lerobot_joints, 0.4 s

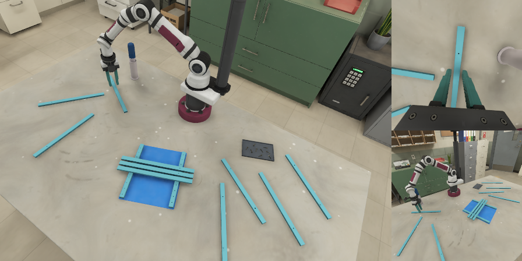R joints 75 49 88 -13 50 -147, 120 -443 35, 0 0 -100, -86 50 0, 27. Camera 809 436 902, -59 -30 -75, -54 84 9
{"j1.pos": 74.6, "j2.pos": 49.0, "j3.pos": 88.5, "j4.pos": -13.4, "j5.pos": 49.6, "j6.pos": -147.3, "grip.pos": 33}

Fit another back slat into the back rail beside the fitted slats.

{"j1.pos": 74.4, "j2.pos": 51.4, "j3.pos": 89.2, "j4.pos": -12.3, "j5.pos": 45.8, "j6.pos": -146.0, "grip.pos": 33}
